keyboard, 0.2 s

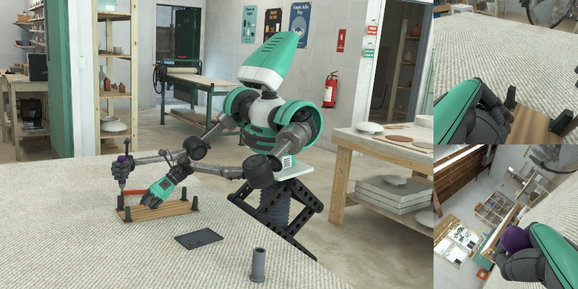R -306 494 1469, 68 -12 -72, -73 -9 -68, 0, tips 35 62 103, 20 35 71, 5 36 68, -9 32 63, -22 31 60. L -256 622 1444, -61 77 19, 29 0 96, 0, tips 21 -44 81, 17 -47 124, 6 -43 74, -10 -40 66, -22 -39 60. Base. Camera 686, 1 25 97, 100 -5 0

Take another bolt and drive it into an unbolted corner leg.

R> d1
